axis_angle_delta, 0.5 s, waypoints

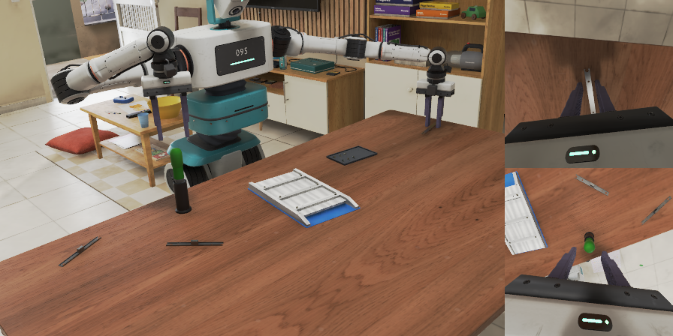R 285 -368 237, 0 0 -100, -50 -86 0, 62. L 431 675 17, -1 0 -100, 97 23 -1, 30. Base. Camera 1553 -1097 722, -73 57 -39, 64 77 -7

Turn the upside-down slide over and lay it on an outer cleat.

left position: 0.0 0.0 0.0; rotation: 0.35 -0.70 -0.62 0.1; gripper: 0.0
base: 0.0 0.0 0.0
